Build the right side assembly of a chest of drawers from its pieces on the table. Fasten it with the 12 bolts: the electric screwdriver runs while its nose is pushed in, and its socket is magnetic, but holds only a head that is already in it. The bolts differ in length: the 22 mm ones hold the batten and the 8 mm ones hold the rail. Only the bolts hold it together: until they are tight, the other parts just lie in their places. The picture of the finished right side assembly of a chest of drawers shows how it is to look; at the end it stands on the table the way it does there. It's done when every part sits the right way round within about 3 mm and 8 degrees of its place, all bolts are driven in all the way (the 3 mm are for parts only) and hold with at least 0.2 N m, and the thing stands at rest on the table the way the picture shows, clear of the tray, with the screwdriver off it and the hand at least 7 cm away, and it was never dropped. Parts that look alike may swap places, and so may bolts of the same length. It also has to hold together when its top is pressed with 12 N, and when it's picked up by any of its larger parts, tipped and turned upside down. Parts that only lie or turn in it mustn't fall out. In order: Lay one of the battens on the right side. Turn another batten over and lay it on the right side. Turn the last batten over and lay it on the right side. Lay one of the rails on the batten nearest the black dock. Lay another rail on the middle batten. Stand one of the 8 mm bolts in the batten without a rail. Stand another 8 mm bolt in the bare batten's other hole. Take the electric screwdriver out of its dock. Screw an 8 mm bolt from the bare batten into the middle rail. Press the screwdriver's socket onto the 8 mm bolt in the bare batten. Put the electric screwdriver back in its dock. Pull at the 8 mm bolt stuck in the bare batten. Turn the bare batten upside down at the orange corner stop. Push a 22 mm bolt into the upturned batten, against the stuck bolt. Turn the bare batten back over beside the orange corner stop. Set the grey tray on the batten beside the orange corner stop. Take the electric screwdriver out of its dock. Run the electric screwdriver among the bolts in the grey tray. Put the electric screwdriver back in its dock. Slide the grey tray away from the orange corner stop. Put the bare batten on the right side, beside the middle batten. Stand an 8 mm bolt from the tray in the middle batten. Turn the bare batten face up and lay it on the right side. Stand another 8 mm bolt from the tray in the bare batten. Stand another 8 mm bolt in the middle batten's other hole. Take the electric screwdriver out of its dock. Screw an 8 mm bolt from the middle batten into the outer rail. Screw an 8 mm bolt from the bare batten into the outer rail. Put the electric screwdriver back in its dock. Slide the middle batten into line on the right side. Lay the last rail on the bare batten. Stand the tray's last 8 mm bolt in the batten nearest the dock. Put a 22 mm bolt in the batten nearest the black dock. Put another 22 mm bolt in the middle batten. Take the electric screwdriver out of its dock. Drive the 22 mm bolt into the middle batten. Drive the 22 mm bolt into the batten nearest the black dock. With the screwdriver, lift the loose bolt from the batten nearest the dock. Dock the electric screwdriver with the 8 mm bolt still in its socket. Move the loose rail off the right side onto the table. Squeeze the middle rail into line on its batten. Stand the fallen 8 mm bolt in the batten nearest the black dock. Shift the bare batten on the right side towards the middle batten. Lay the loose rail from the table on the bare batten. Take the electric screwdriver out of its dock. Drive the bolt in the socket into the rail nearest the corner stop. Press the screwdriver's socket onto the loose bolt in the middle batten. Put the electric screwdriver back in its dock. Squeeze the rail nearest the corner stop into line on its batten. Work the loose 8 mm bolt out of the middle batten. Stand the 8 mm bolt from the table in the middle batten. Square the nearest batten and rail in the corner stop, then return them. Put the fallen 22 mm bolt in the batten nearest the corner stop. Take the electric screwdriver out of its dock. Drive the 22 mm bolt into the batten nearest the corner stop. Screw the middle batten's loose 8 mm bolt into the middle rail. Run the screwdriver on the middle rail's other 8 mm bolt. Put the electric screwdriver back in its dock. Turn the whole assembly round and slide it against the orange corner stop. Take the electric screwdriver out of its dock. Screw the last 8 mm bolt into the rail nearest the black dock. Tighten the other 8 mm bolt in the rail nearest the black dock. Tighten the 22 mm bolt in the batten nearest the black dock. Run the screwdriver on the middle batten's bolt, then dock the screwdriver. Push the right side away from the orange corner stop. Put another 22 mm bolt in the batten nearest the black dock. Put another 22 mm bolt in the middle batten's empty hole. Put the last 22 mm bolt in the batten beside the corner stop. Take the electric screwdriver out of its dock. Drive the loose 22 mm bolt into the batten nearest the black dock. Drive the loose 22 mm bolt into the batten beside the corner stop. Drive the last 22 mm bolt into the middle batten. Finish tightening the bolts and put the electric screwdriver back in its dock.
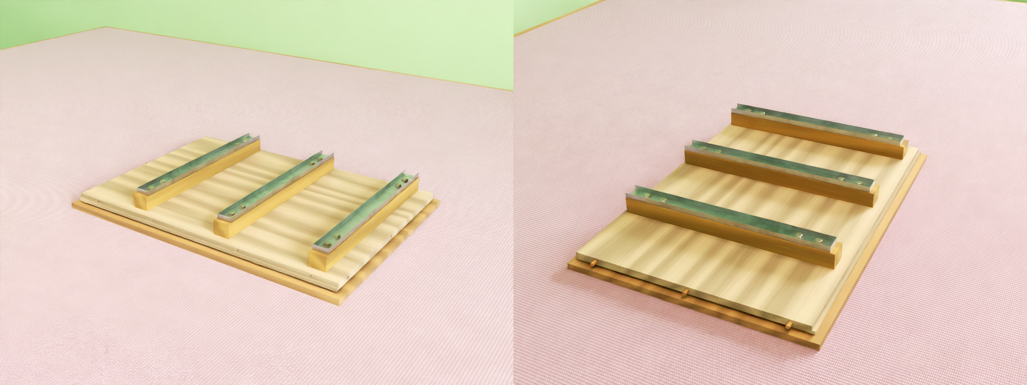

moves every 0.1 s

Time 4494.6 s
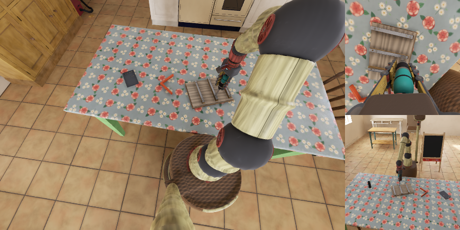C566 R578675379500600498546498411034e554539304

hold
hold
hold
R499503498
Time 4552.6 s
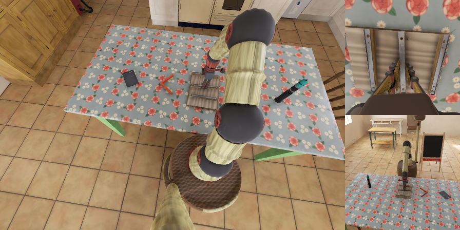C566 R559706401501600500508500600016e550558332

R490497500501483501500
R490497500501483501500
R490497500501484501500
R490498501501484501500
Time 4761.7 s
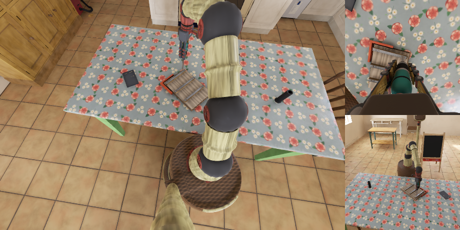C567 R518666435500600500552500586033e532558338

R477499479
R470499473500501500500
R467499470
R465501467499501501500
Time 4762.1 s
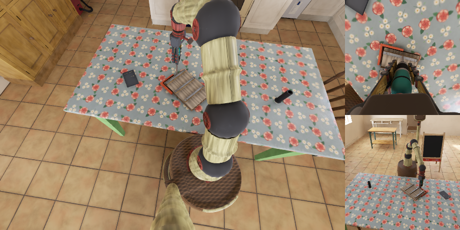C567 R505667424500600501552499585033e527553331

R465503468499501501500
R468504472
R473504476499501500500
R481503481
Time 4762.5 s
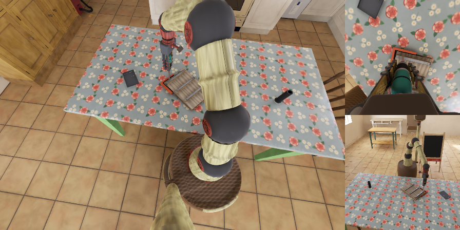C566 R494670414500600500554500584033e522550325

R488503487
R494503492
R498502496
R501500499
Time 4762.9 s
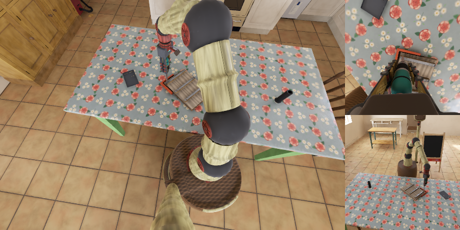C566 R490672410499600500554501584033e521550324

hold
R501498500
hold
hold
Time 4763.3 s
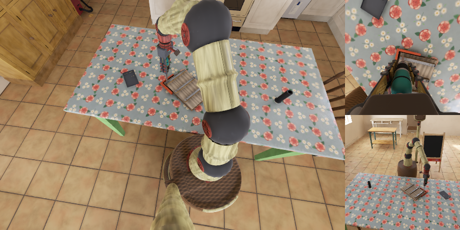C566 R490673410499600500554501584033e521550324

hold
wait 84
R502497499
R503497499
R504496498
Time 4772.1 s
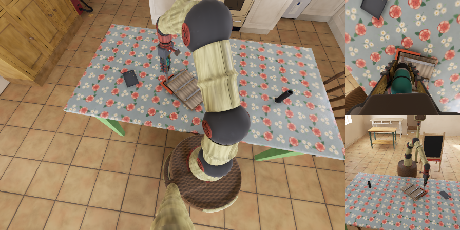C566 R490673410499600500554501584033e521550324

R504496498
R504497498
R504498498
hold
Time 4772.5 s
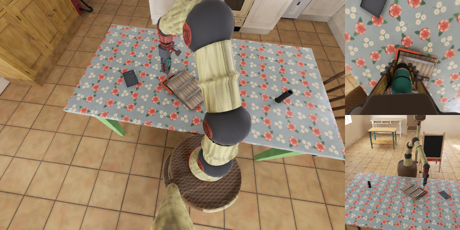C566 R491672410499600500554501584033e521550324

R503497499
hold
hold
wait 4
R501498499
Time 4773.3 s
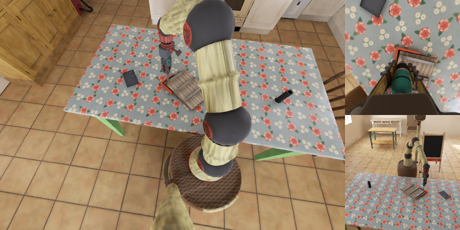C566 R492672409499600500554501584033e521550324

R501499499
R501500499
R502500499
R502500499
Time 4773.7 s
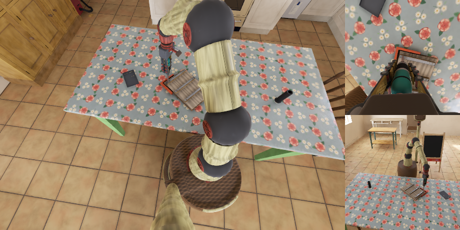C566 R492673409499600500554501584033e521550324

R501499499
R501499499
R501499499
R501499499
